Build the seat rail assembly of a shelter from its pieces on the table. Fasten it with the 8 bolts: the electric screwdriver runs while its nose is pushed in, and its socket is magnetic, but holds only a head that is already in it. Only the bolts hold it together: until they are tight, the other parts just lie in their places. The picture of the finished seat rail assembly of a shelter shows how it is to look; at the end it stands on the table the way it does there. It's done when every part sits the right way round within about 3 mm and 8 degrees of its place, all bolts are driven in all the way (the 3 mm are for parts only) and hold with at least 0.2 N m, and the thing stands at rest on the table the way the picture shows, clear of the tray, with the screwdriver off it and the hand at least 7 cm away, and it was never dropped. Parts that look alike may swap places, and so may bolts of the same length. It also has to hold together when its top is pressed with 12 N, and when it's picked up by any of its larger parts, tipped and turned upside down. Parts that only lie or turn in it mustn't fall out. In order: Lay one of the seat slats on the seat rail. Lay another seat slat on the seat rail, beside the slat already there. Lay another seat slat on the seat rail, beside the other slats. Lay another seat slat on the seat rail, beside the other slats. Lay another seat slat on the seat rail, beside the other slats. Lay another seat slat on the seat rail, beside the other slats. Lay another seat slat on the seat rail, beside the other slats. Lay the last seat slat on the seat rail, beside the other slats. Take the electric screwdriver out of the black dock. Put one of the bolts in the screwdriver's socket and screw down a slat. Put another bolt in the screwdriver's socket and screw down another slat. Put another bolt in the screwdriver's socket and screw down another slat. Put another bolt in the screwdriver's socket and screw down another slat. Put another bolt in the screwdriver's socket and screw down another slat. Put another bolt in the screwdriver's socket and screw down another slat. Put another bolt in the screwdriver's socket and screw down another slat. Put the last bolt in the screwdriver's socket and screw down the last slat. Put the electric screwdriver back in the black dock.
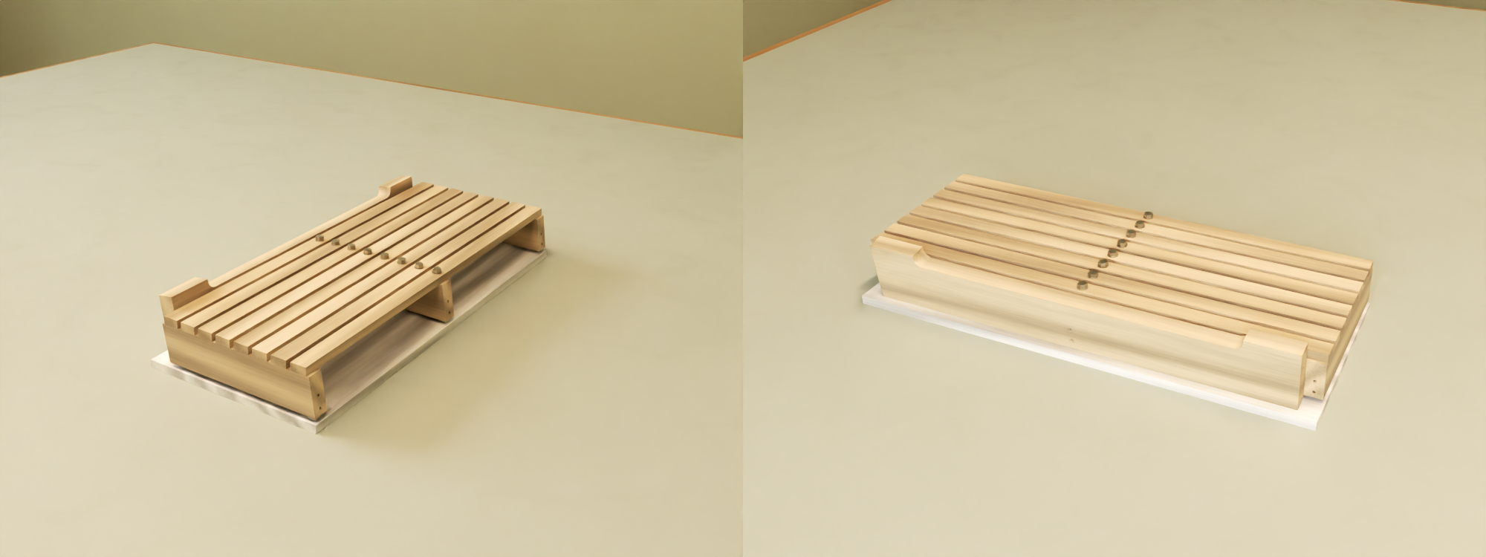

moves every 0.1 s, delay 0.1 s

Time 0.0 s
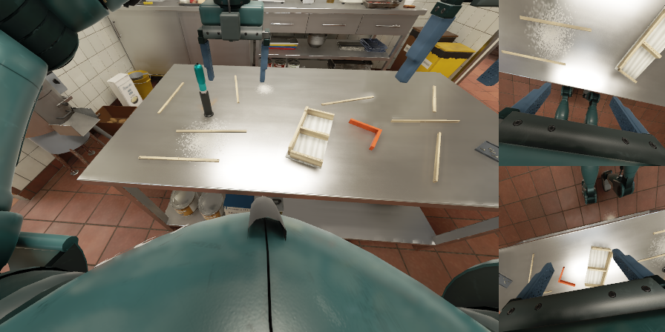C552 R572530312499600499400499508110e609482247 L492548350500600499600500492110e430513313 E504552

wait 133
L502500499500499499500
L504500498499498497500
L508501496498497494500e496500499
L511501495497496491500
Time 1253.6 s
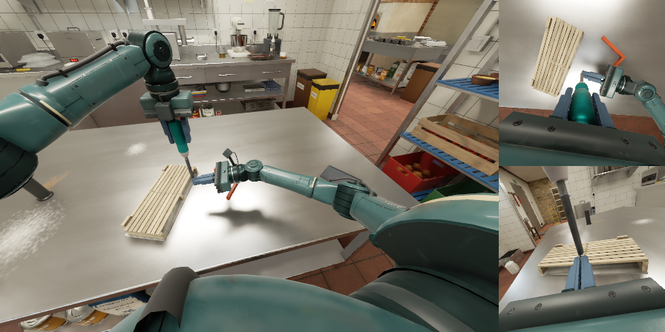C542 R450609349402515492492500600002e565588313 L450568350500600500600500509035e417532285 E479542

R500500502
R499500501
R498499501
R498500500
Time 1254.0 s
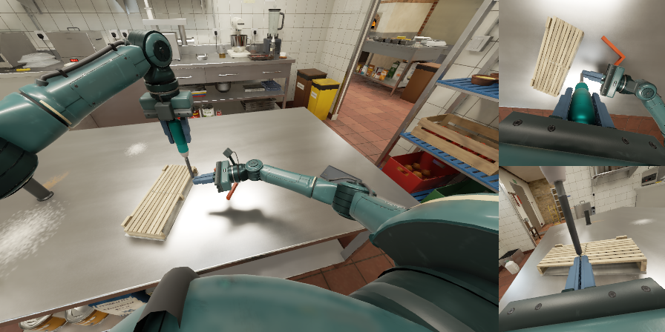C542 R450609350401515492492500600002e565588313 L450568350500600500600500509035e417532285 E479542

R499500499
R500500498
R501499498 L500499499500502500500
R501499498 L500500499500508500500
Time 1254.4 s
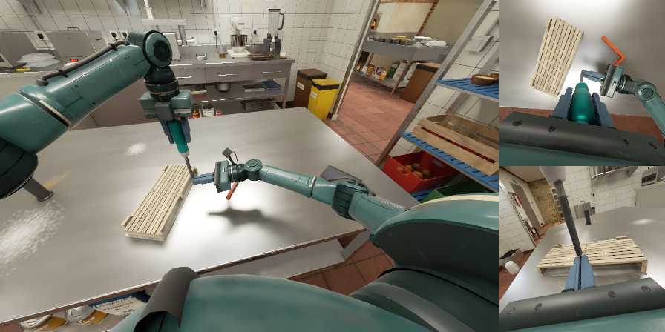C542 R450609350401515492492500600002e565588313 L450568350500600500600500509035e417532285 E479542

L500500499500516500500
R501499499 L500500500500526500500
R501499500 L500499500500534501500
R500499501 L500500500500537501500
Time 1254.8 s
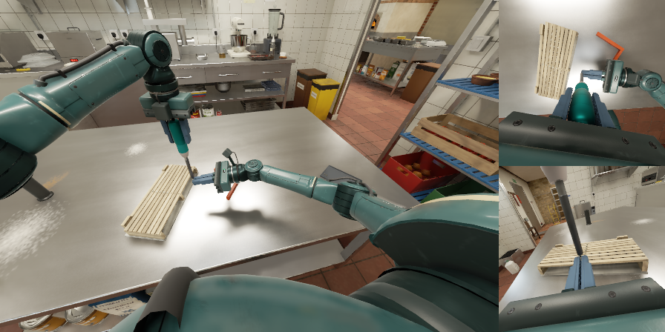C542 R450609349402516492492500600002e565588313 L450568350500600500599500486035e417532285 E479542

R499499502 L500500500500527500500e499497499
L500500499500501500500
R499498501 L500499499500477500500
L500500499500465500500
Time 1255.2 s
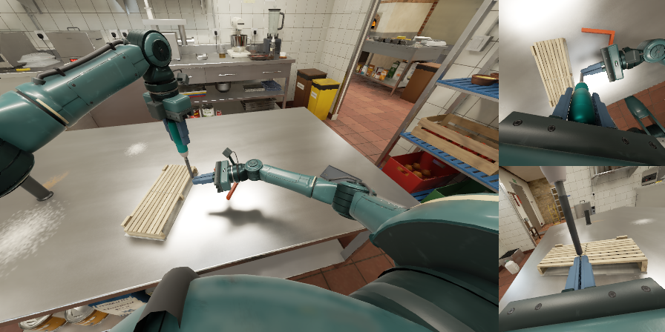C542 R450609350402515492492500600002e565587313 L450568350500600500589500455035e416532285 E479542

R500499499 L500500500500462500500
L500500500500462499500
L501500500500462499500e499499500
R501499499e501500500 L500500500501462500500
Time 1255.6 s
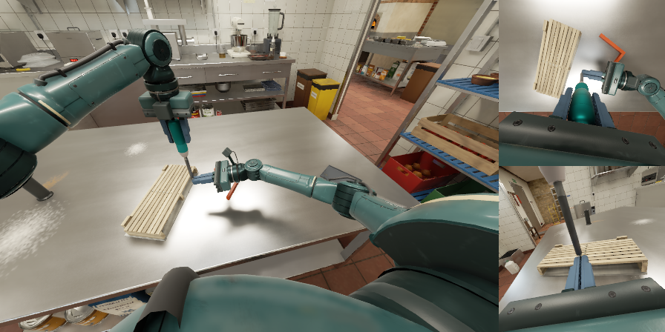C542 R450609350402516492492500600002e565587313 L450568350500600500600500507035e417532285 E479542

L500500500500463500500e500500500
R501500500e502502501 L501501501500465499500
R501497501 L500499501501476500500e500498499
L500502500501499500500
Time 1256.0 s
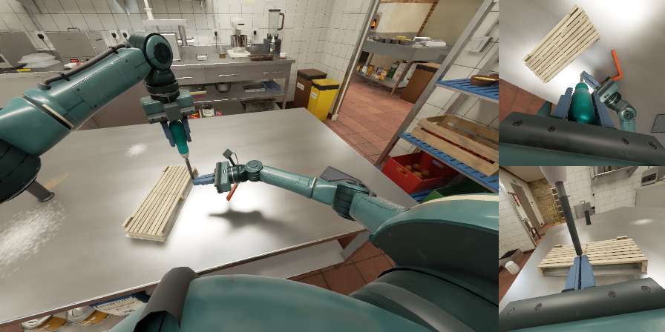C542 R450610350402515492492500600002e565588313 L450569350500600500582500557035e417533285 E479542

L499499500500520500500
R499498499 L500500500500530500500
L500501500500532501500
R499499500 L500501500500531501500
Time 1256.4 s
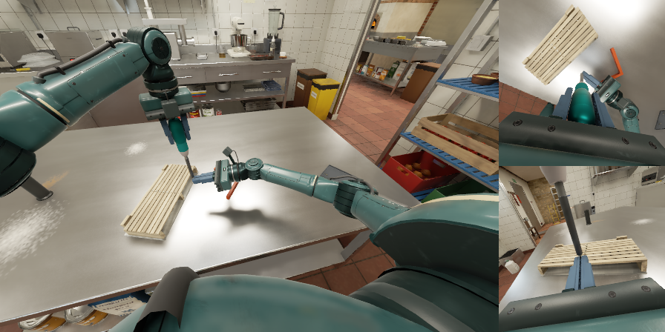C542 R450608350402516492492500600001e566587313 L450567350501600500591500542035e417532285 E479542

R499498500 L500501500500525500500
L500501500500514500500
hold
hold
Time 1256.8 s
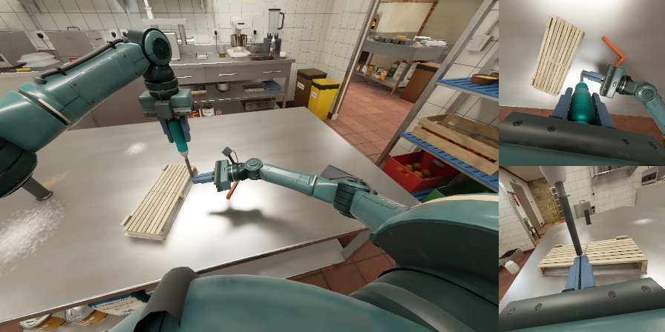C542 R450608350402516492492500600001e566587313 L450567350500600500600500509035e417532285 E479542

hold
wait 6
R500499500
R500501500
R500502500
